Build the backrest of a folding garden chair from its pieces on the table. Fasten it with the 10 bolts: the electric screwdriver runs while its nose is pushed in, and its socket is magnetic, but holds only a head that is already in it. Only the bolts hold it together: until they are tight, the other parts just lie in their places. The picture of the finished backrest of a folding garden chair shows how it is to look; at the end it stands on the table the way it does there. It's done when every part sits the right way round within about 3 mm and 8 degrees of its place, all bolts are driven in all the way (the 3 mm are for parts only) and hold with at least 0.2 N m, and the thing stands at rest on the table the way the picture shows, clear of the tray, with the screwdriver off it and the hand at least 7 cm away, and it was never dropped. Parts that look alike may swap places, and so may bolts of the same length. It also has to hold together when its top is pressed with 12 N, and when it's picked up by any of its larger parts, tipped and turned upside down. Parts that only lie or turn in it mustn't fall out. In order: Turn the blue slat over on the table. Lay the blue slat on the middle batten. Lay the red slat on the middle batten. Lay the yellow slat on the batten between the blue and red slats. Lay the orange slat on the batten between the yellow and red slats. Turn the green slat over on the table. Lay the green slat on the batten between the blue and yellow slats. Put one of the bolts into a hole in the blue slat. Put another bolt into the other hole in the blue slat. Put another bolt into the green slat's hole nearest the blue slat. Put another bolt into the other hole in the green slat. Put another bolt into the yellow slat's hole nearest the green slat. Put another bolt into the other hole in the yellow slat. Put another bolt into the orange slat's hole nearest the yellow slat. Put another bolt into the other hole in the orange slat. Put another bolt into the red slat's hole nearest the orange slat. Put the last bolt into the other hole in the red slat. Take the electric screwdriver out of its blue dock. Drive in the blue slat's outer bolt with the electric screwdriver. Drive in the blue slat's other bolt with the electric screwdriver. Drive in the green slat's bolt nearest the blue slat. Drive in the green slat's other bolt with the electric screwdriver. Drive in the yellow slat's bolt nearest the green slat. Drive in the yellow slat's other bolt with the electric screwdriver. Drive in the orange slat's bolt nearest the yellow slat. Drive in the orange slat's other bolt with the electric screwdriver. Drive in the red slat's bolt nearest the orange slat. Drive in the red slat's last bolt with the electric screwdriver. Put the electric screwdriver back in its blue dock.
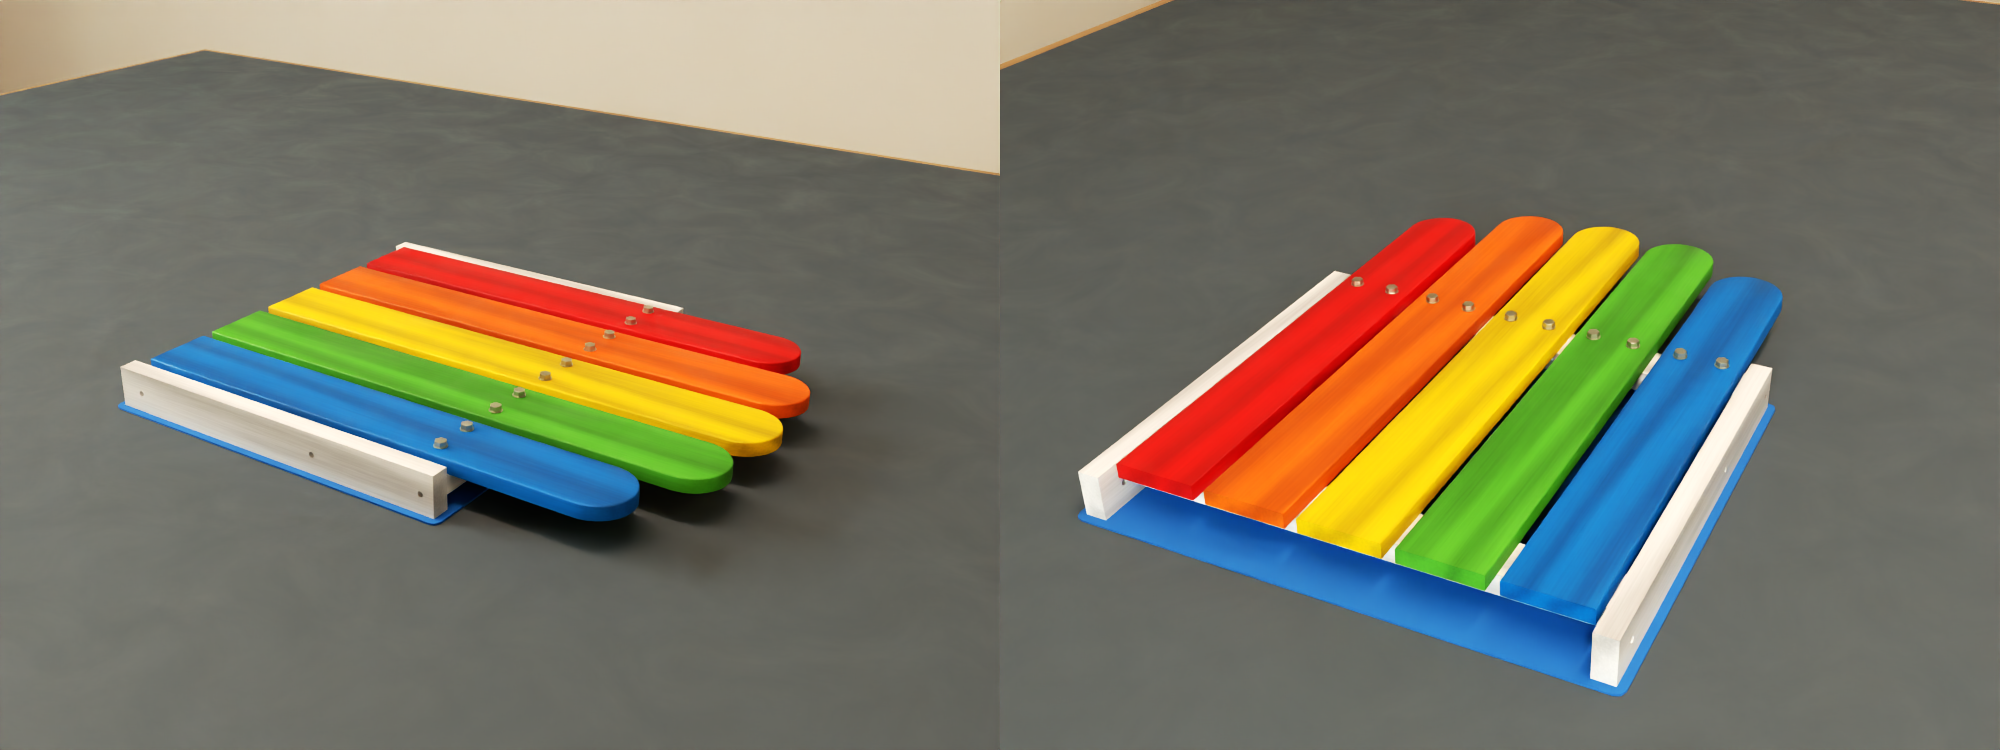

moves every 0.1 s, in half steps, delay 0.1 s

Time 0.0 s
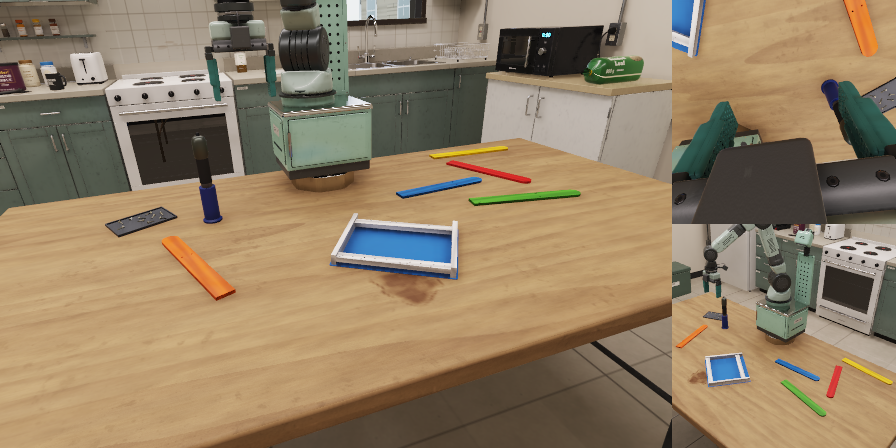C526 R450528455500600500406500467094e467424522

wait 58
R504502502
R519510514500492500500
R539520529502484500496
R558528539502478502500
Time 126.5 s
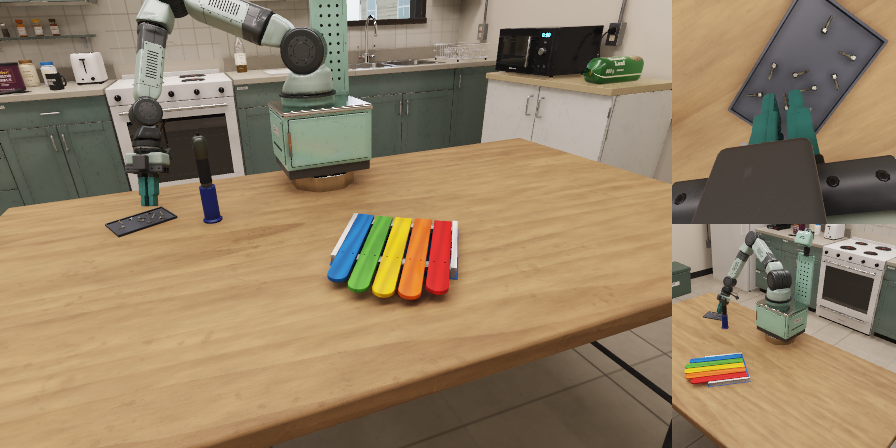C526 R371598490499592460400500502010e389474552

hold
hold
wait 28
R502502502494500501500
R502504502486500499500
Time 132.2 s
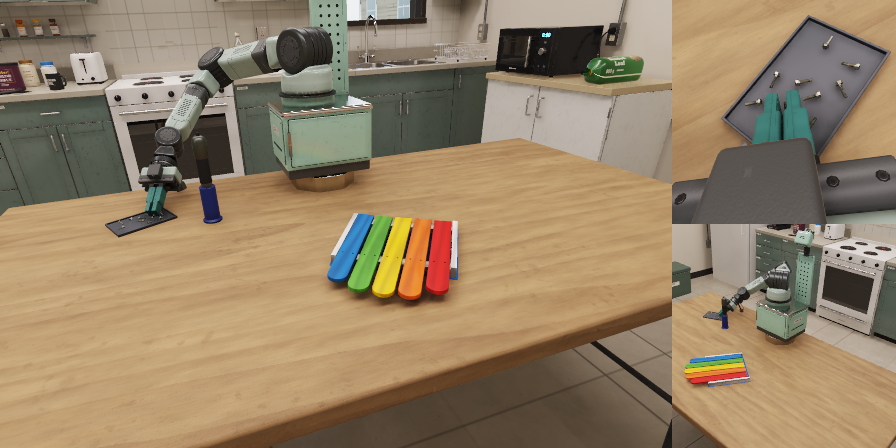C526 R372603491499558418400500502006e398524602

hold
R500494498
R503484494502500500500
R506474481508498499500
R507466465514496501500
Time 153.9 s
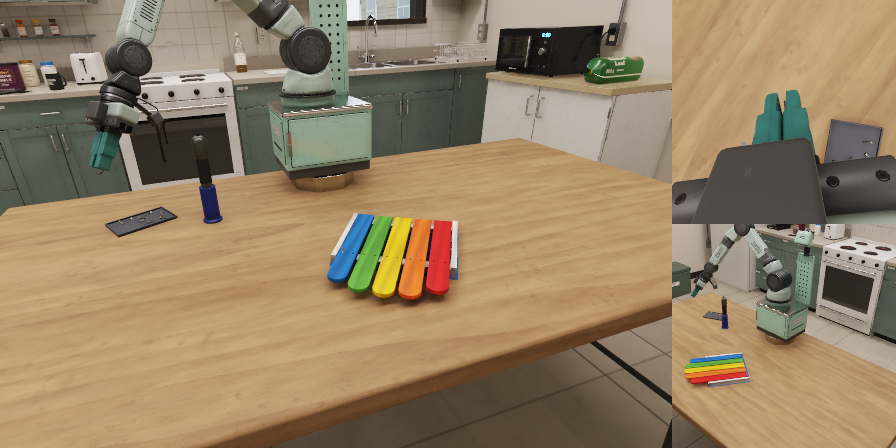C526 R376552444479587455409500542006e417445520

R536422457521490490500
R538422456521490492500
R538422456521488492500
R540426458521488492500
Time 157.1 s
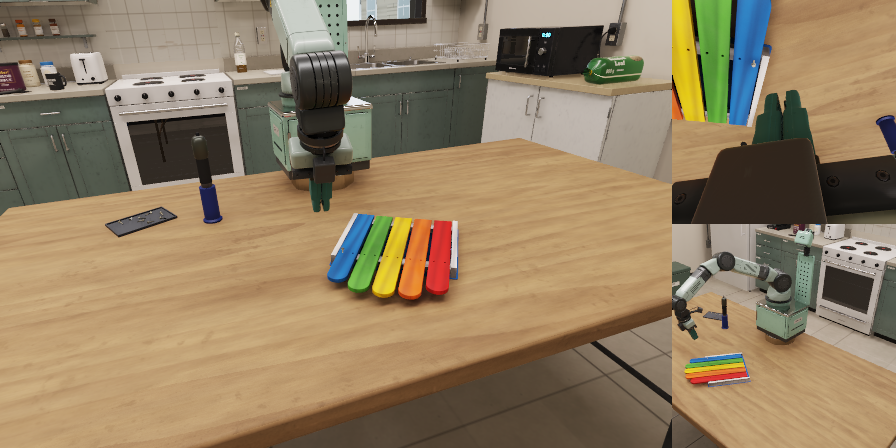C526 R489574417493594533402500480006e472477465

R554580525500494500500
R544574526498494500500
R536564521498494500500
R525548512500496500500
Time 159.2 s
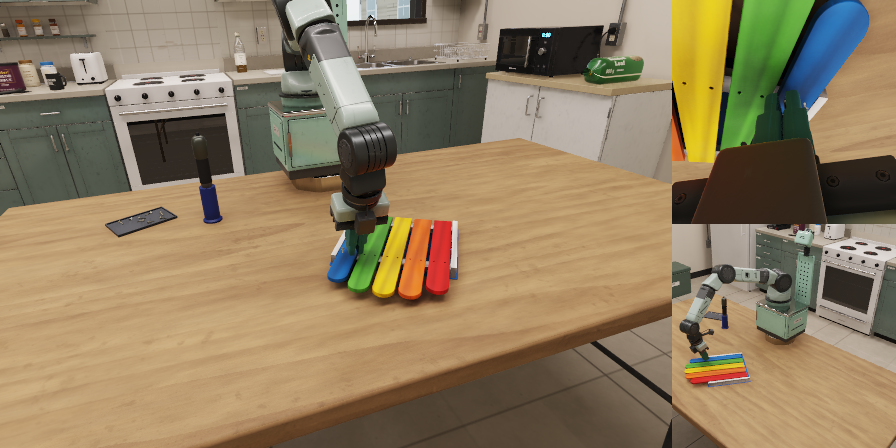C526 R501597424491594533403500475006e480489461

R498504502
R498504500
R500504498
R500504498
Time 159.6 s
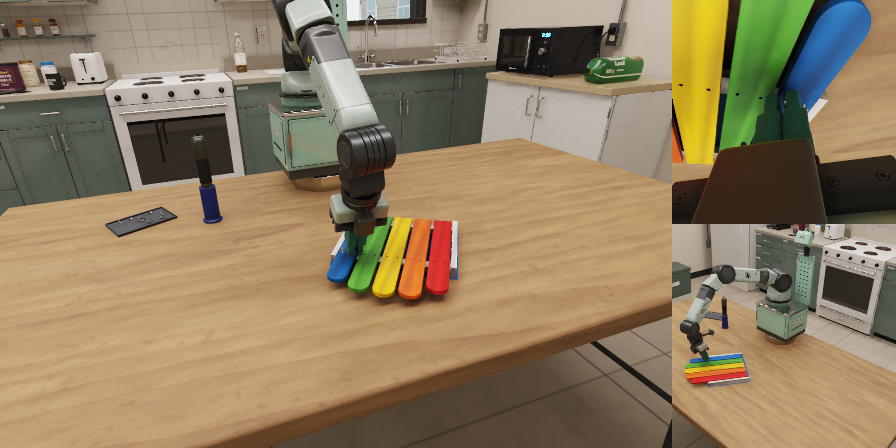C526 R501598425491594533403500475006e480489461

R500504500
R500504500
hold
R502502500
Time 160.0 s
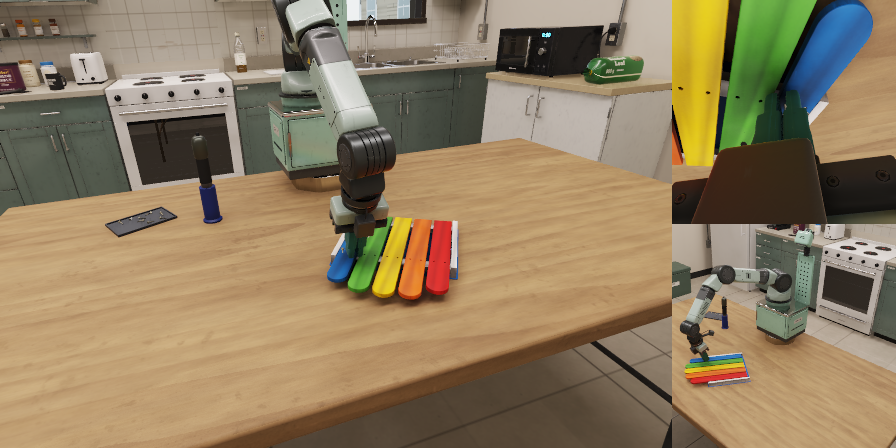C526 R501599425491594533403500475006e480490461

hold
hold
hold
hold
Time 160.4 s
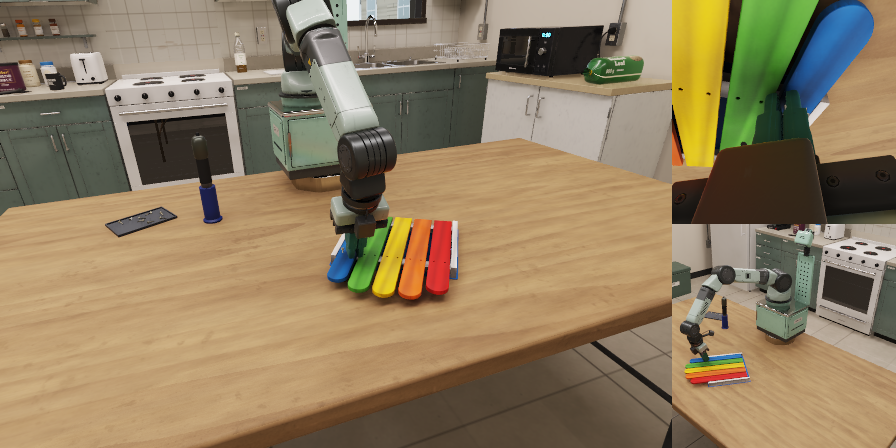C526 R501599425491594533403499475006e480490461

hold
hold
hold
hold
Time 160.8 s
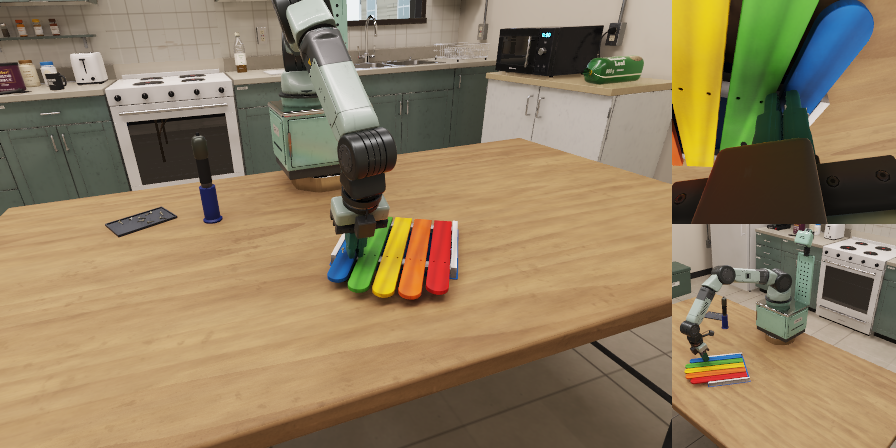C526 R501599425491594533403499475006e480490461

hold
R500500500500500500514
R500500500500500500505
hold
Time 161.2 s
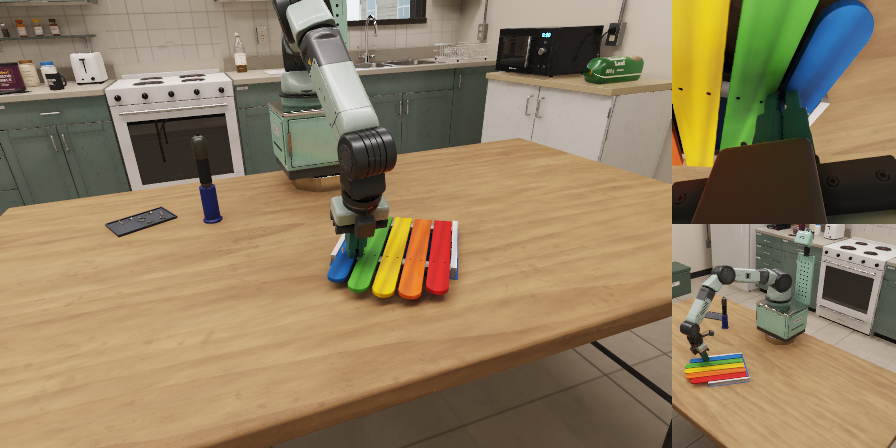C526 R501599425491594533403499475019e480490461

hold
hold
hold
R498494498
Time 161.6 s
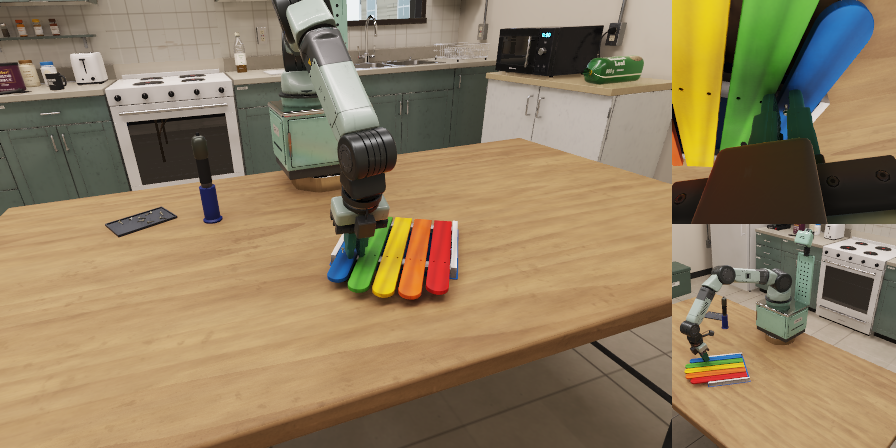C526 R501599425491594533403499475011e480490461

R492484497498498500500
R477476494496496498500
R459472490496492498500e464472507
R440476485494488499500
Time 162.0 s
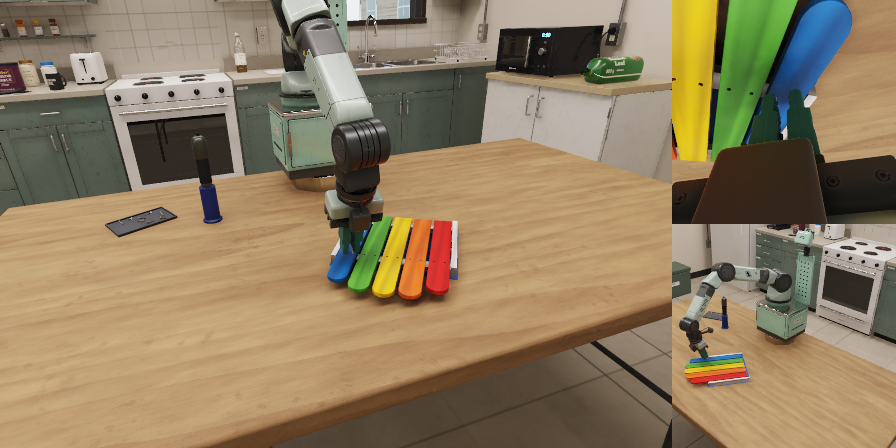C526 R496594423491595530404500471011e476485462

R424482481492486497500
R414490479490484495500
R408494480488482495500
R404498486488482495500
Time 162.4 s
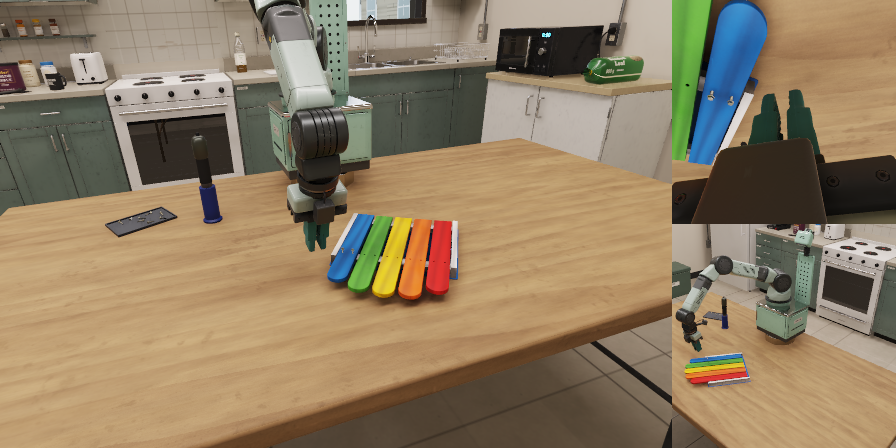C526 R477592419490597521409500460011e465480464

R403500494490482495500
R402502501490480495500
R402502505489480493500
R401500511489482493500
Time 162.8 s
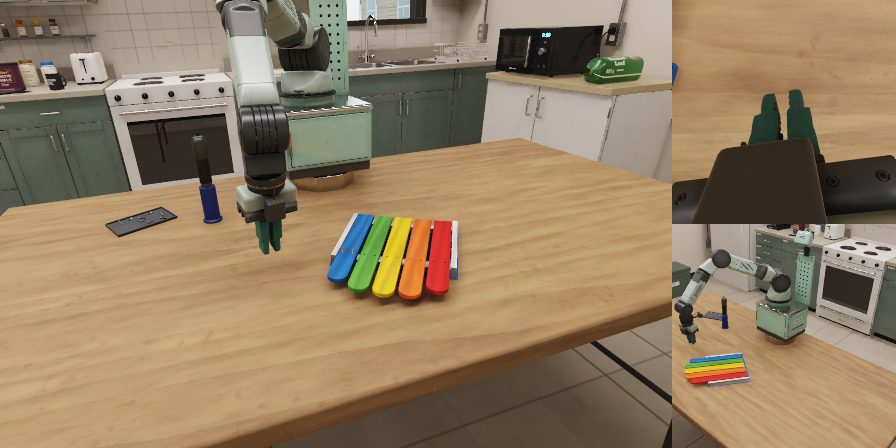C526 R455592418493599512416500446011e450476469

R403498515489480493500
R407498520489480493500e417488541
R406500528489480491500
R409502536489480491500
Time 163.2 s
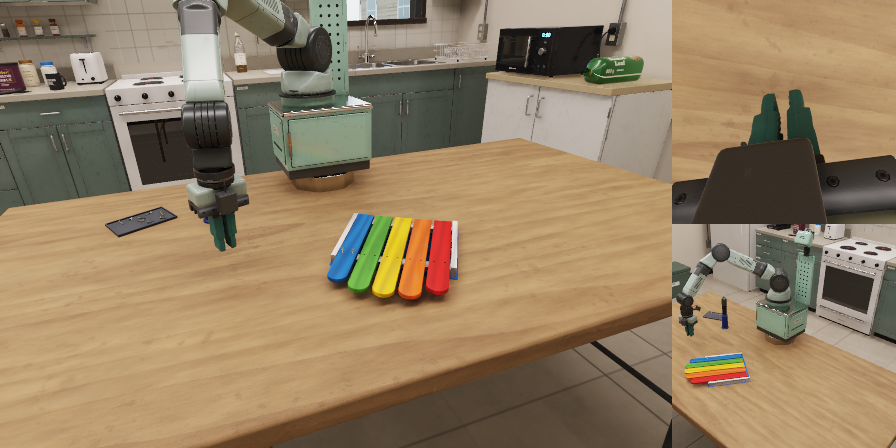C526 R434592423498600503425500434011e432474478

R411502540489480491500
R416500546489480489500
R422498549491480489500
R427500555491480489500
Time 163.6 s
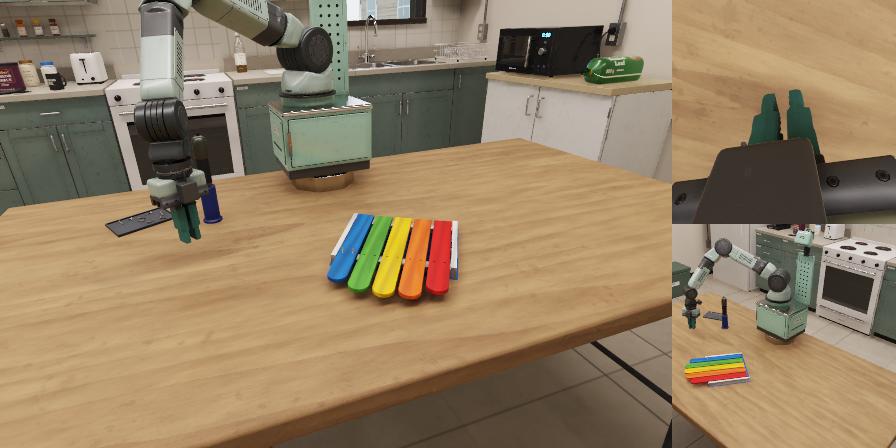C526 R415591433506600495436500423011e414473491

R427506561491478489500
R429506564493478489500
R432502570493480489500
R438502574493480487500
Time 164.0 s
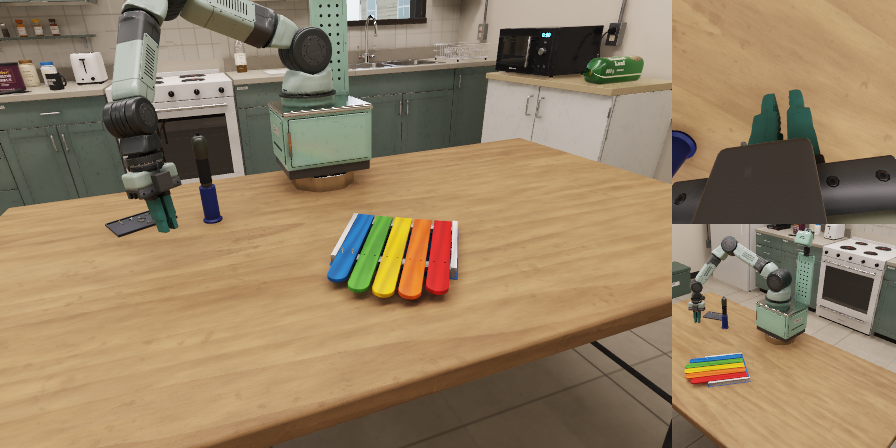C526 R400592447516598490449500414011e398477510

R444500575495478486500
R455500578495478486500
R457500584495480486500
R462506588495480486500e470530589
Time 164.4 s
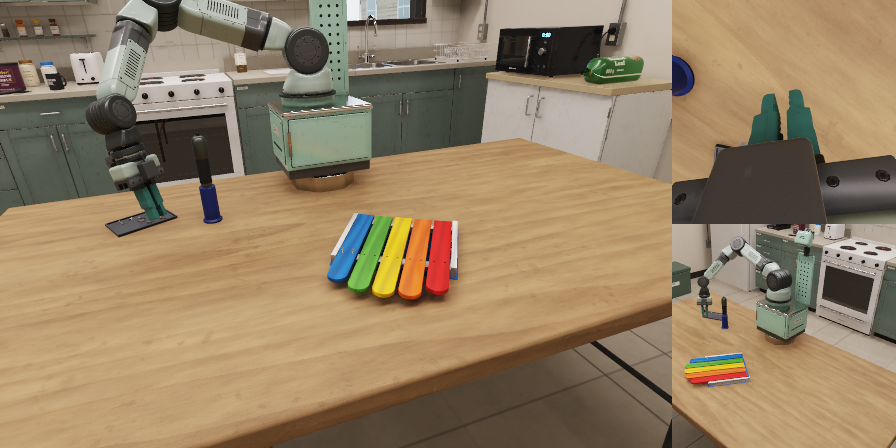C526 R389592465527596490464500407011e389482530

R466512587495480486500
R473520581497482488500
R480522566499484490500
R485522554499488492500
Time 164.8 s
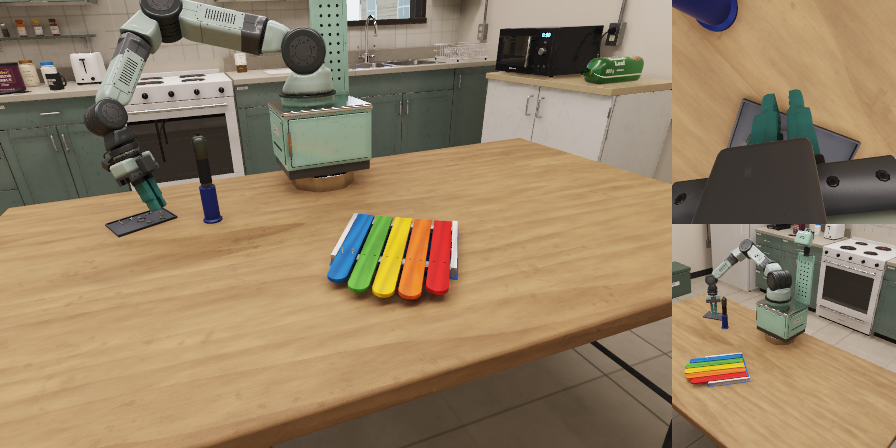C526 R382596482537592491478500403011e384489545

R489518535499492494500
R494510521
R499504508
hold
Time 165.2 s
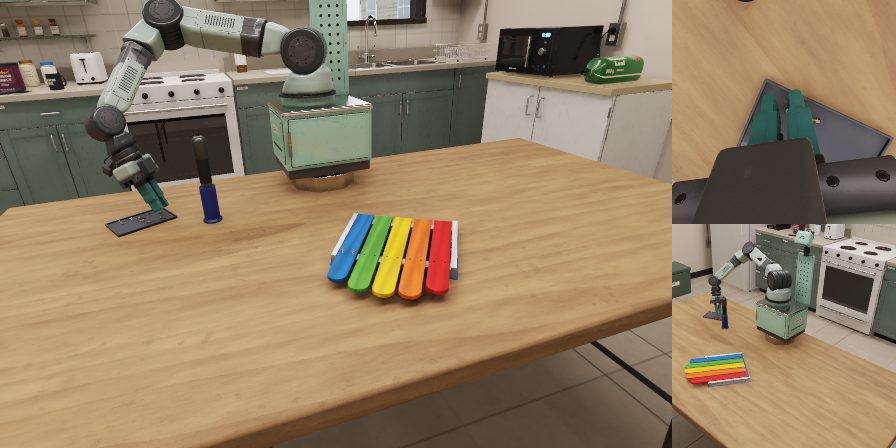C526 R381598488540591492481500402011e383492548

hold
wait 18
R498500500500500496500
R498502500497498490500
R500504500496498482500
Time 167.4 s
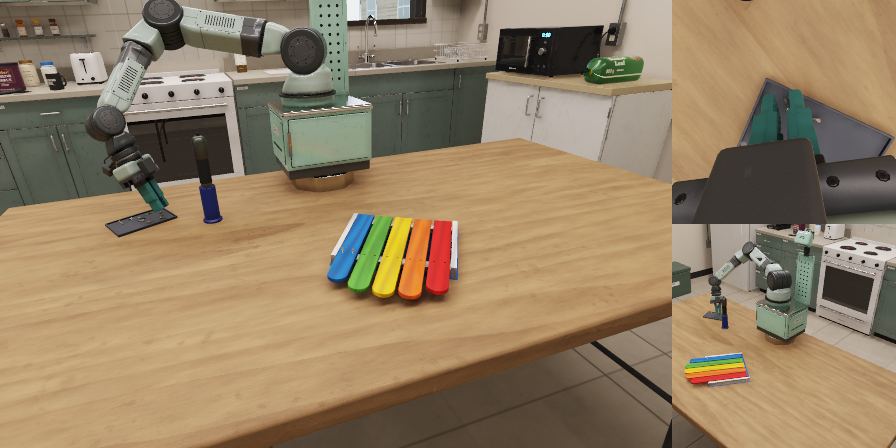C526 R380598488542591492481500402011e383494549

R502504500496498476500
R500504500494498472500
R500506500493498468500
R500506500495498468500
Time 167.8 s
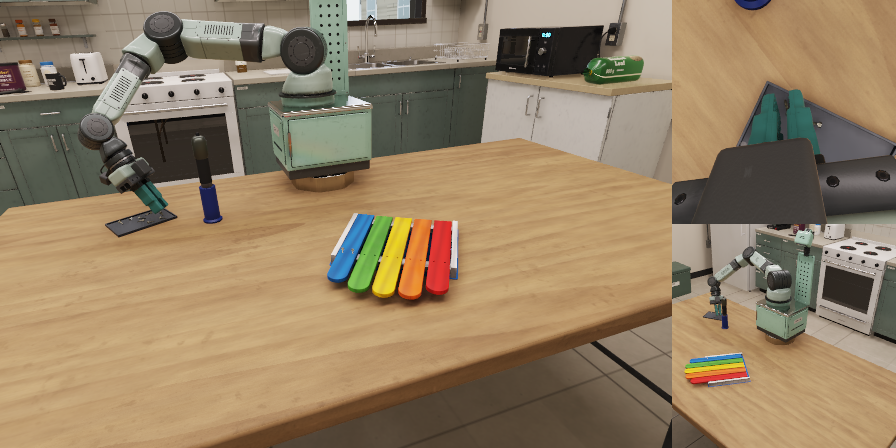C526 R380599488558581490483500401011e382506549

R502506500495498468500
R500506500495498470500
R500506500496498474500
R500506500498498480500
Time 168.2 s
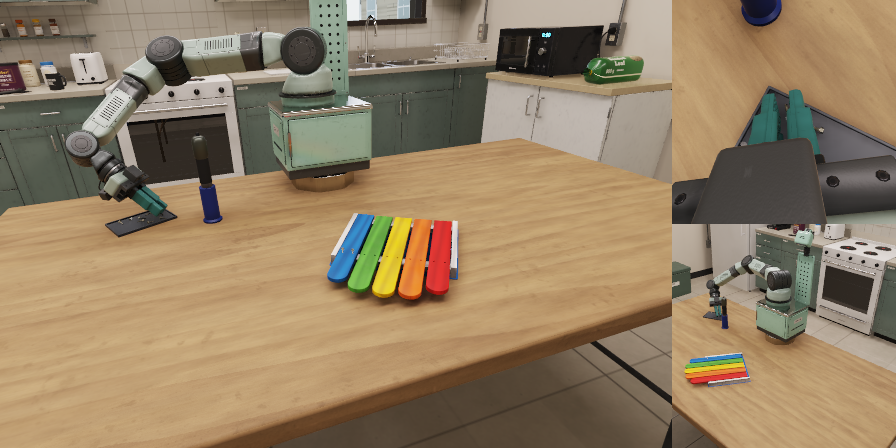C526 R380600488575565488484500401011e382519545

R500508500499498486500
R500508500499500492500
R500506500
R500506500
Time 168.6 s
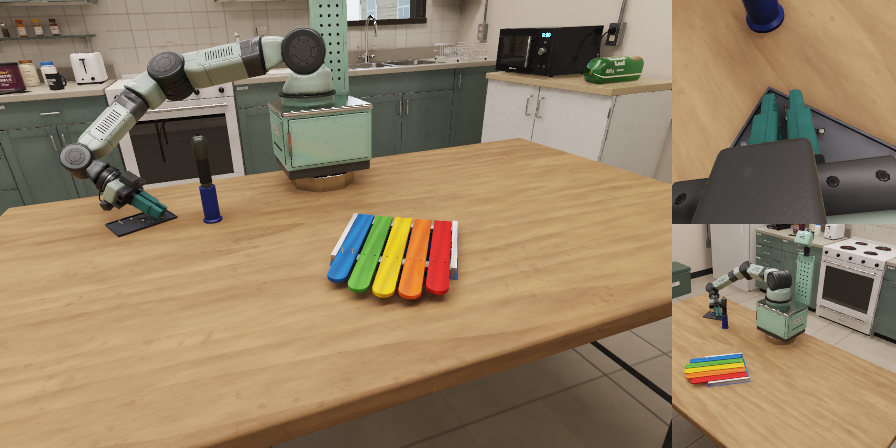C526 R380602488581557488485500401011e383525542

hold
R500502502
hold
hold
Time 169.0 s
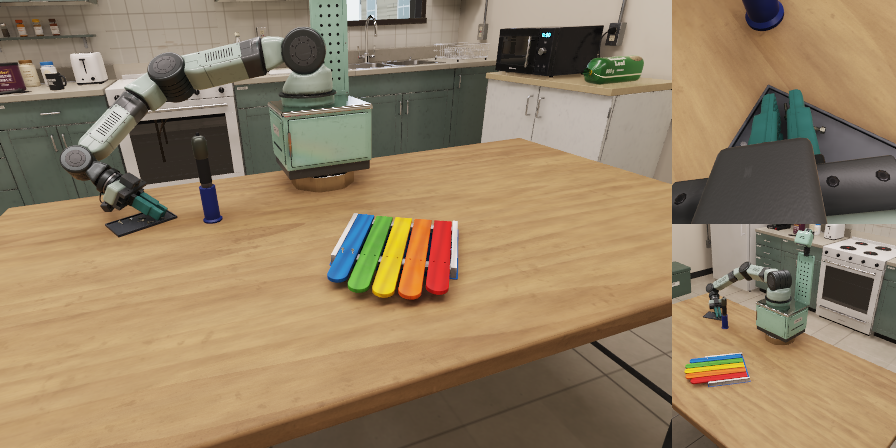C526 R380603488581557488485500401011e383525542

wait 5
R500500500500500500489
hold
hold
hold
hold
R500492498500498500500
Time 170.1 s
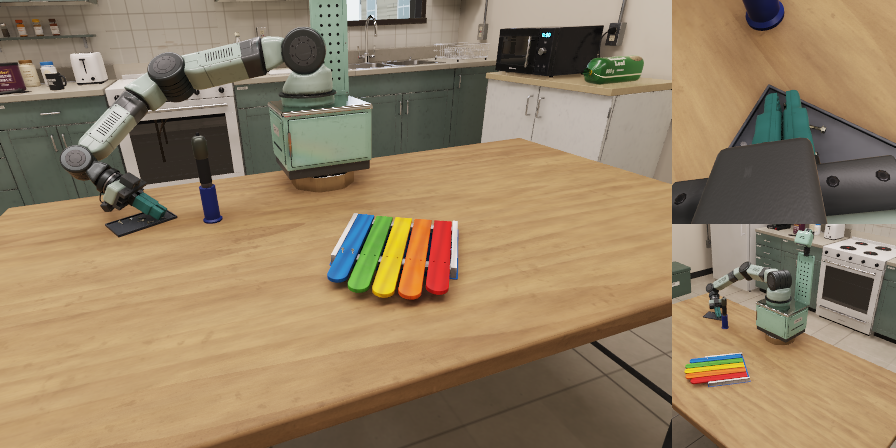C526 R380603488581557488485500401006e383525542

R501482494500498502500
R509472483501494506500
R517466470501490510500e497464490
R530464455501484514500
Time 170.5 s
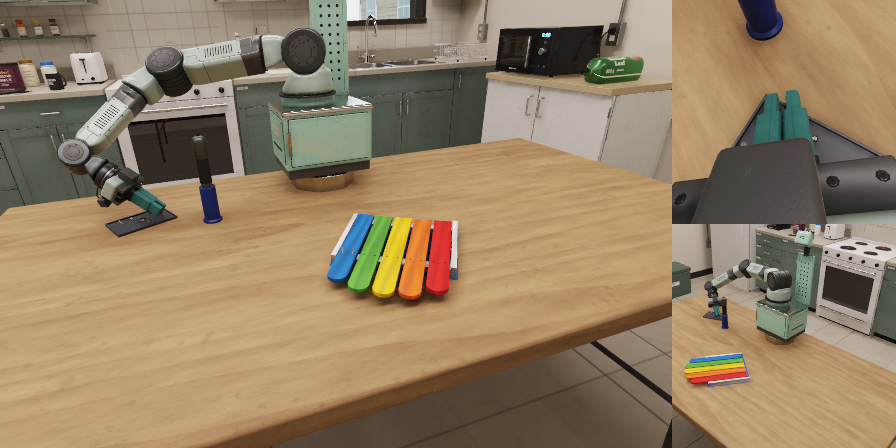C526 R382597484579561492490500401006e382519541

R543464442500480518500
R552474431500476522500
R556486427500474522500
R558494429498472522500
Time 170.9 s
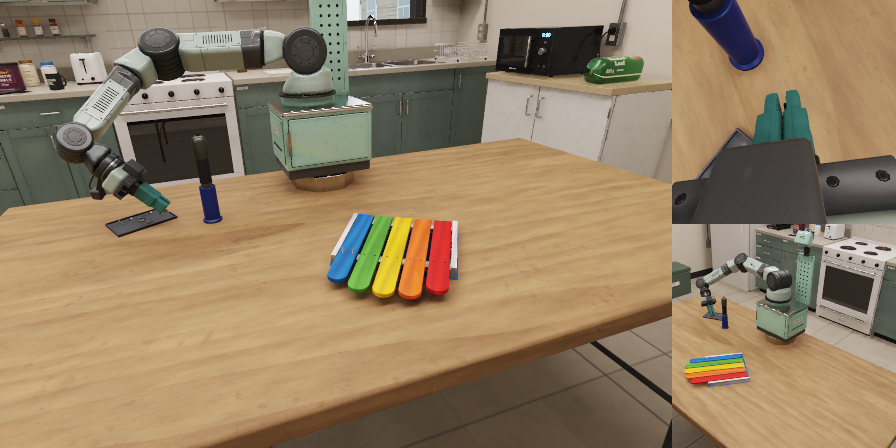C526 R393592470569572505507500400006e384508530

R562496428496472524500
R564498434494474525500e523468438
R570500434494474525500
R569500438492474523500
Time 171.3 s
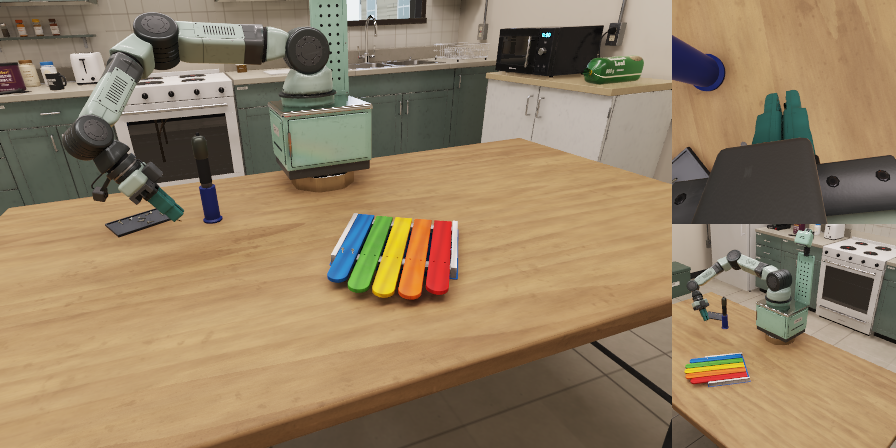C526 R408591455552584515528500404006e389500515

R569500444490472523500
R574498447490472523500
R580498447490472523500
R584500450488474521500e545472442
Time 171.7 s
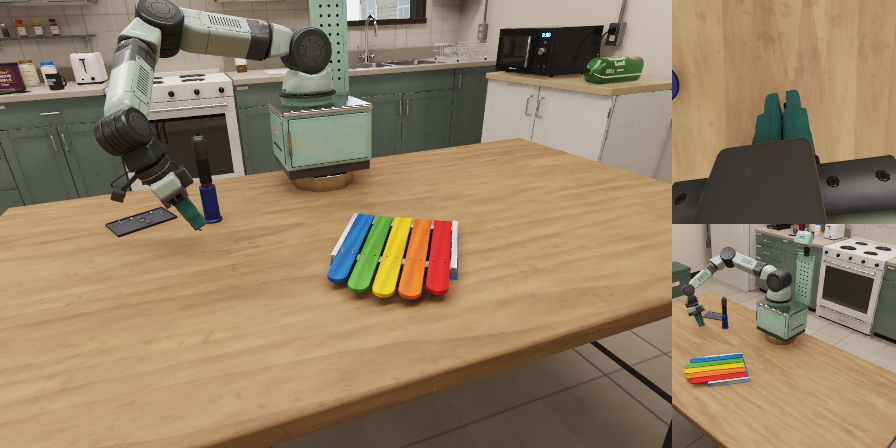C526 R424591443533593518548500412006e398493501

R590504454486474521500
R593504460484474520500
R591500464484474520500
R590498468485474517500
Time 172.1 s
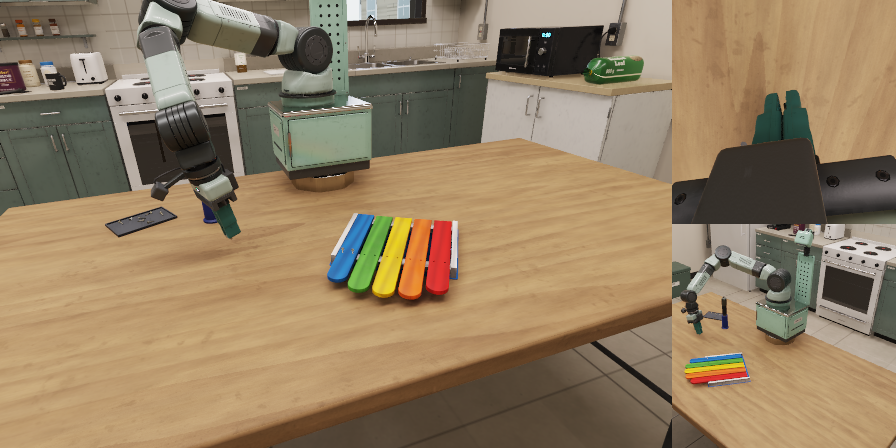C526 R444592434515598512564500423006e410486488

R594498474483472518500
R594500478481472516500e570472456
R598498477481472516500
R597498483481474516500
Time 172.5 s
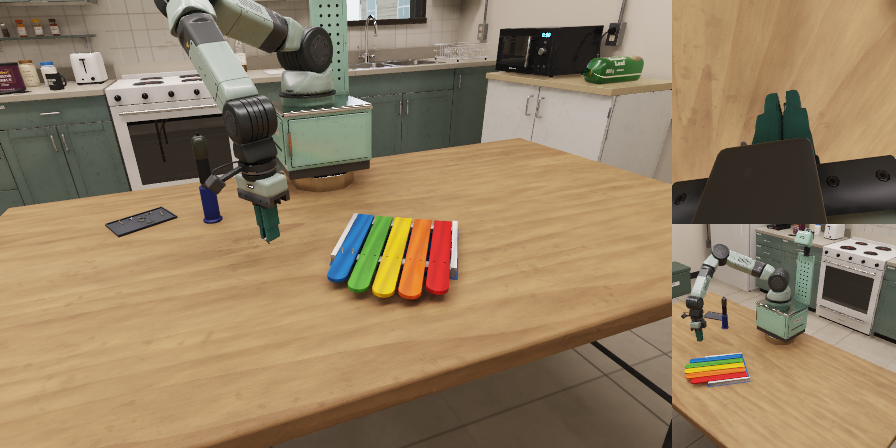C526 R465592428501600501579500439006e427480477

R597498487479474514500e583476465
R602500493479474512500
R598502501479474510500
R597502506479474510500e584484478
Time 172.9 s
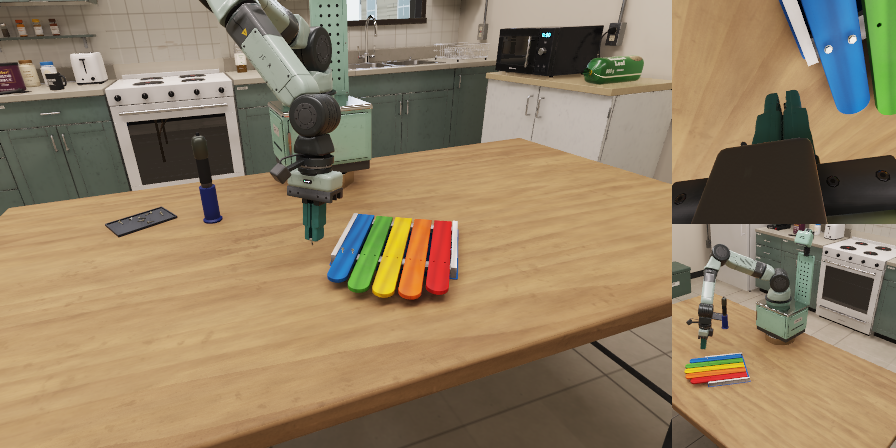C526 R490592427492598482591500459006e447475470

R593502508479474508500
R577506509481478508500
R559512507486484505500e549510488
R541516504492490503500
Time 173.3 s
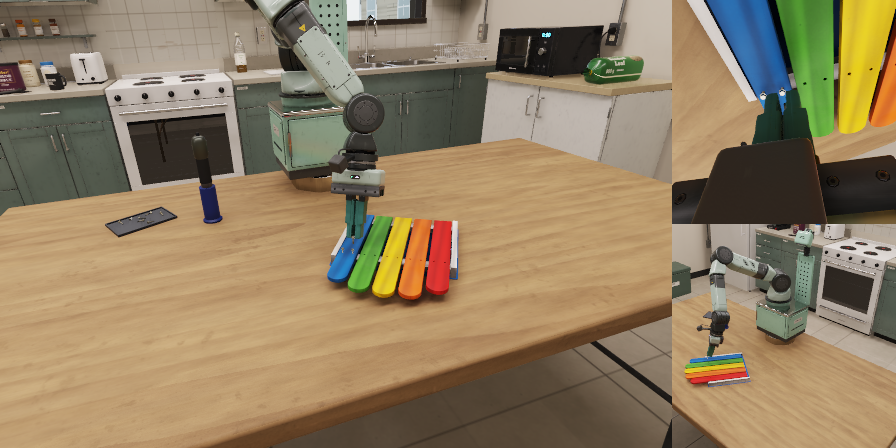C526 R504593429491595469596500472006e462474467

R522516502496494500500
R508514501
R502510500
hold
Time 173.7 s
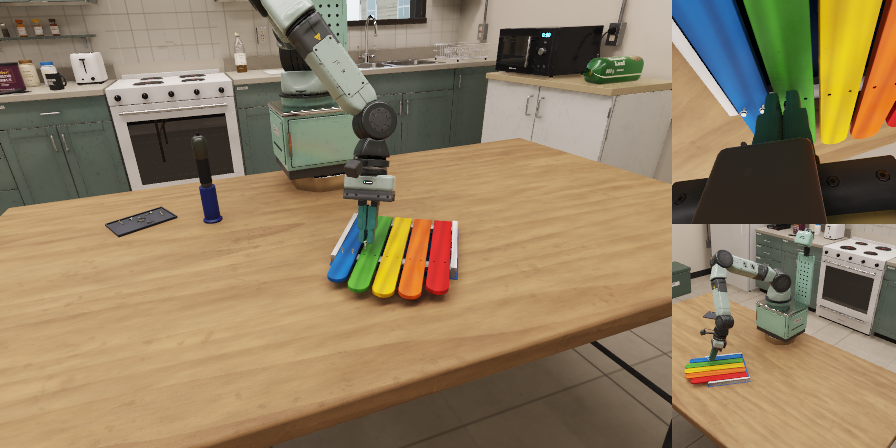C526 R508596429492594468597500474006e464477465

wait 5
R500500498
R500502496
R499504494
R497506492
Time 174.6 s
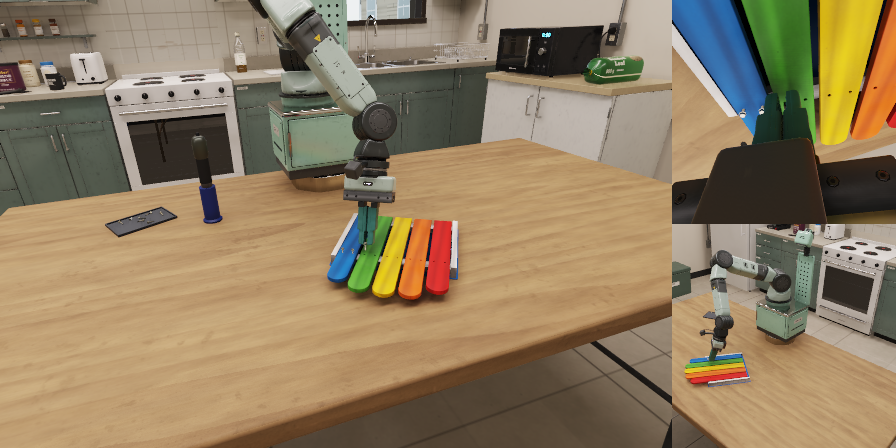C526 R507596429492594468597500474006e464478465

R497506492
R497504494
R500504498
R500504498
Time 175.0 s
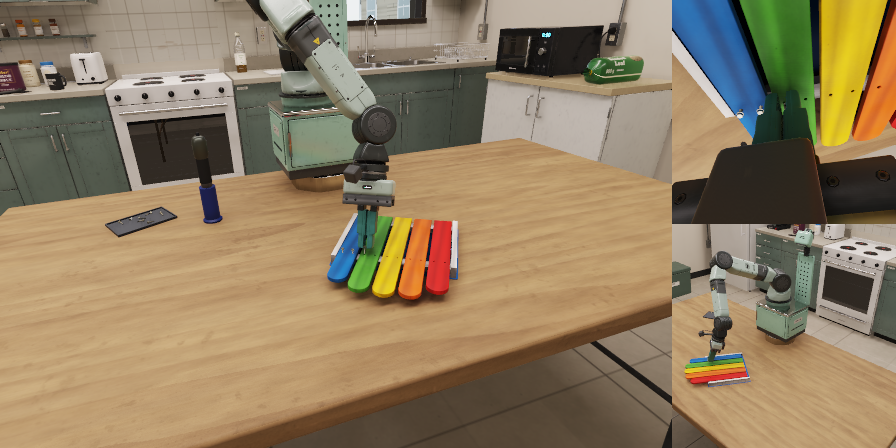C526 R507598427492594468597500474006e464479465

R500504500
R498504500
R498506500
hold
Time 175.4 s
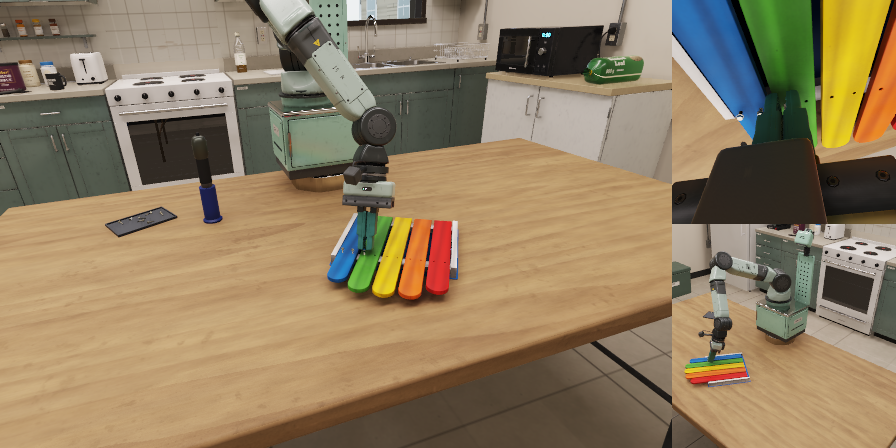C526 R507599427492594468597500474006e464479465

hold
hold
hold
hold
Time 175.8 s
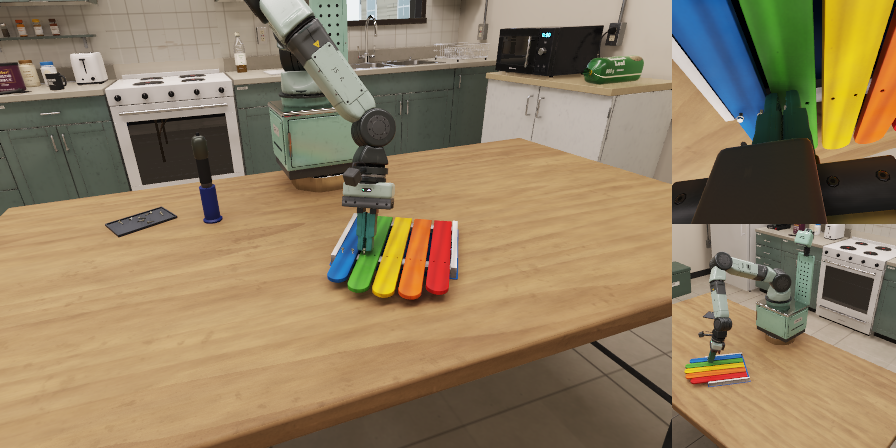C526 R507599427492594468597500474006e464480464

hold
hold
hold
hold
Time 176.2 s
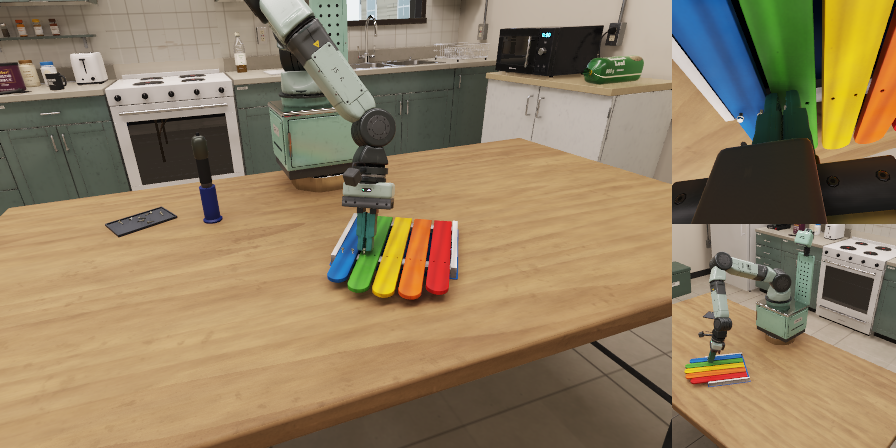C526 R507599427492594468597500474006e464480464

hold
hold
hold
hold
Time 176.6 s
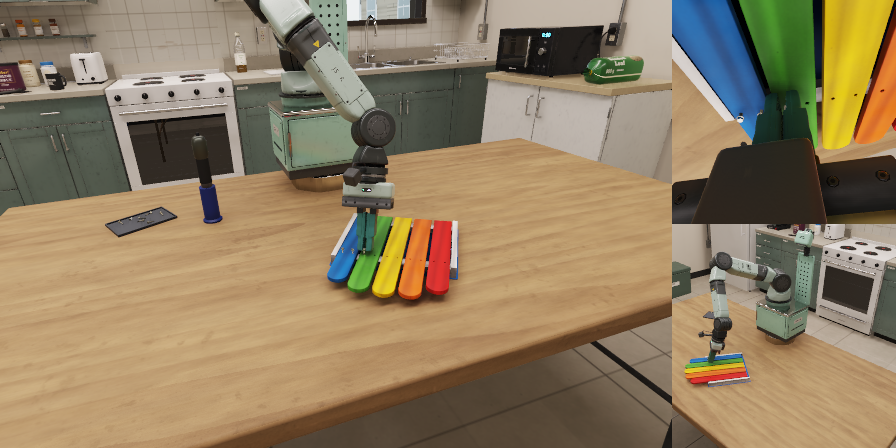C526 R507599427492594468597500474006e464480464

hold
hold
hold
hold
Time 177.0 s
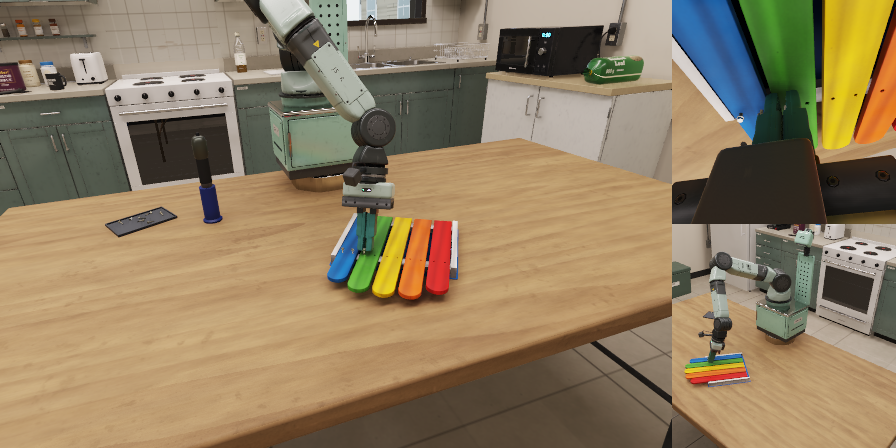C526 R507599427492594468597500474006e464480464

hold
hold
hold
hold
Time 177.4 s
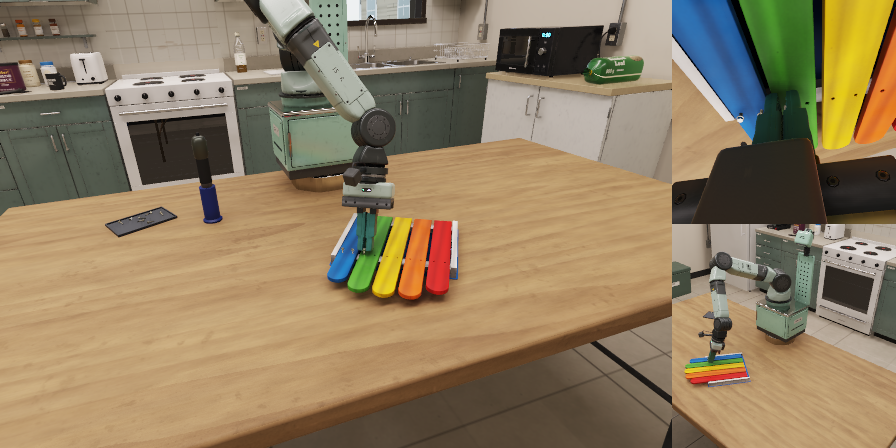C526 R507599427492594468597500474006e464480464

hold
hold
hold
hold
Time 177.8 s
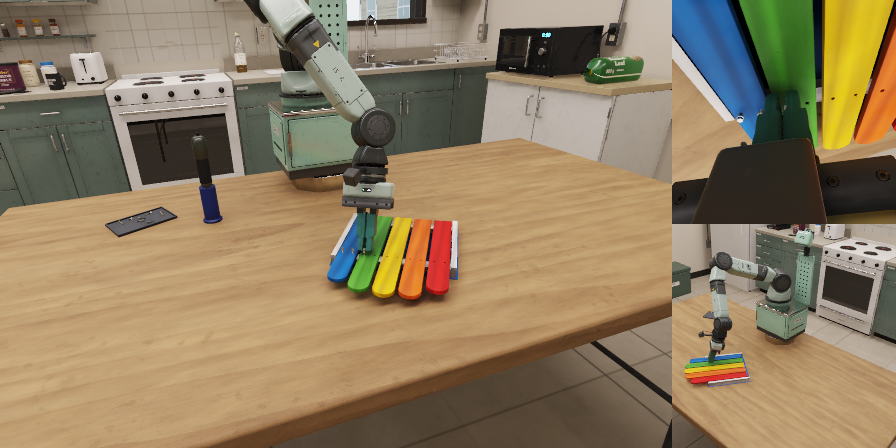C526 R507599427492594468597500474006e464480464

hold
hold
hold
hold
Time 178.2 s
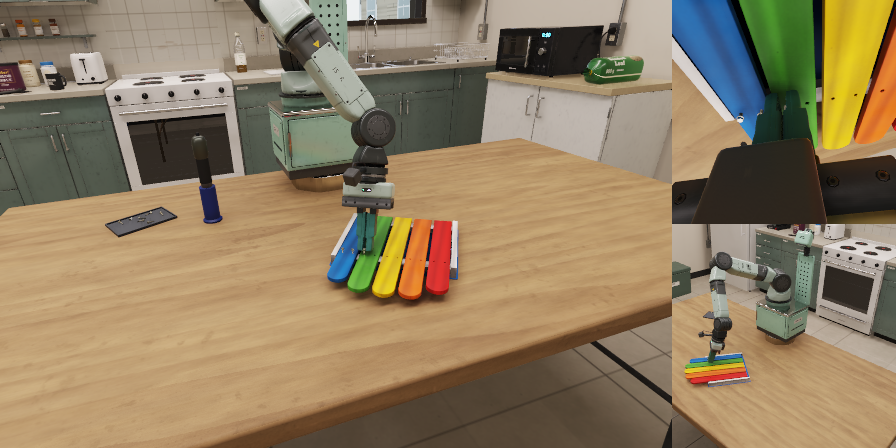C526 R507599427492594468597500474006e464480464

hold
hold
hold
hold
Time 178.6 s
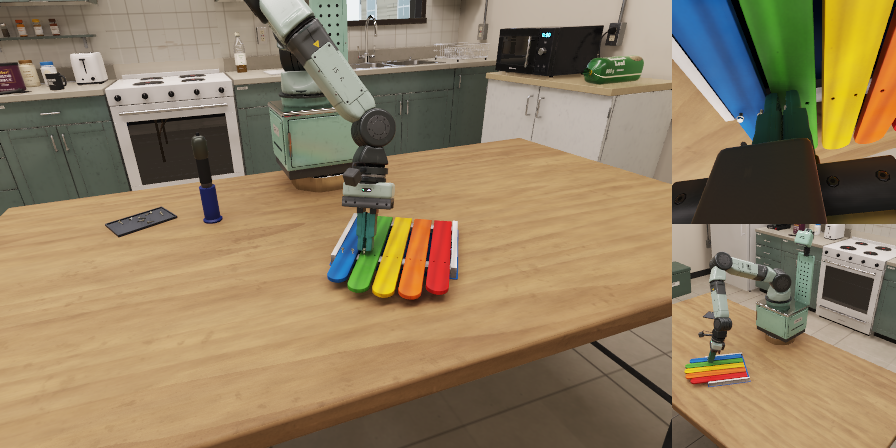C526 R507599427492594468597500474006e464480464

hold
hold
hold
hold
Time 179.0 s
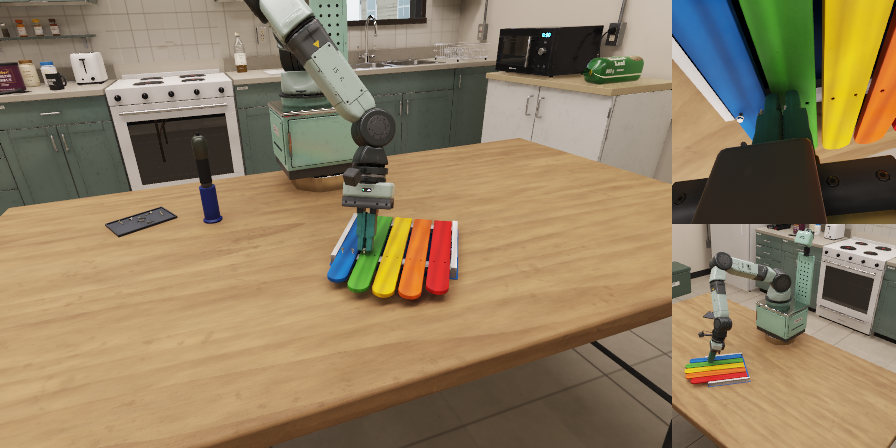C526 R507599427492594468597500474006e464480464

hold
R500502500498500500514
R500502500498500500505
hold
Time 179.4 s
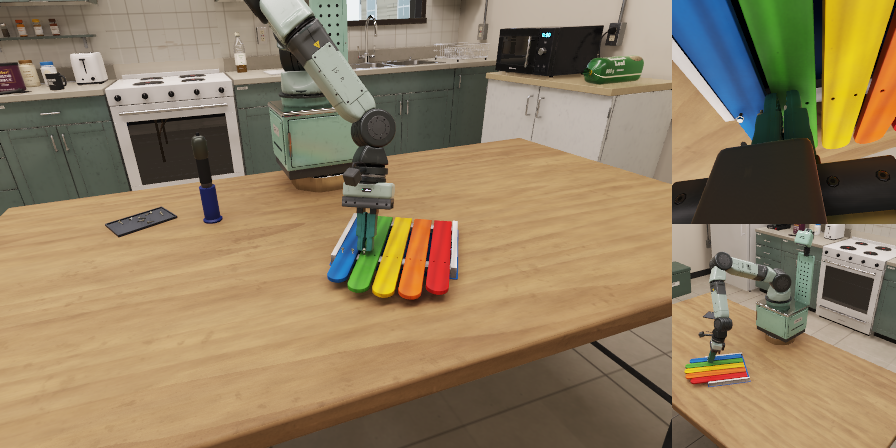C526 R507599427492594467597499474020e464480464

R500500500
hold
hold
hold
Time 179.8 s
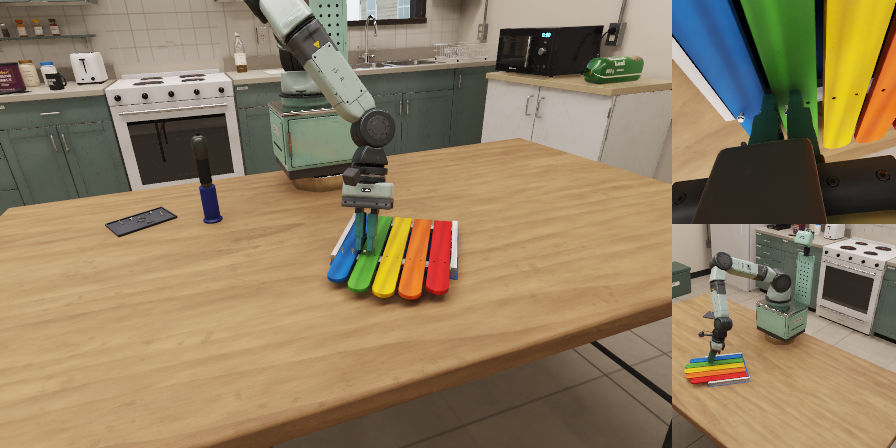C526 R507599427492594467597499474011e464480464

R496492500502502500500
R490482501502504500500
R472474502504510500500
R454474502506516497500e463476515
